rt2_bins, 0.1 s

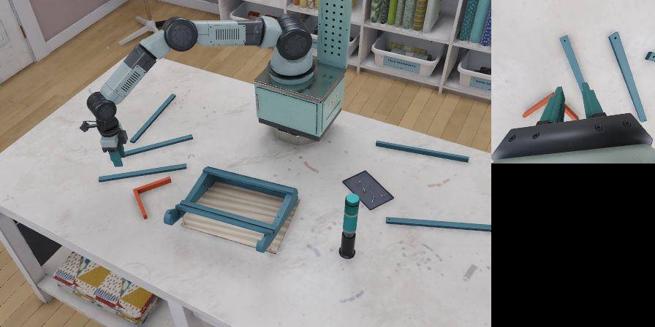R 512 -418 99, 0 0 -100, -88 -48 0, 34. Camera 1338 677 1272, -59 -41 -69, -51 85 -7

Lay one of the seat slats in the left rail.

0 129 122 122 127 128 138 163
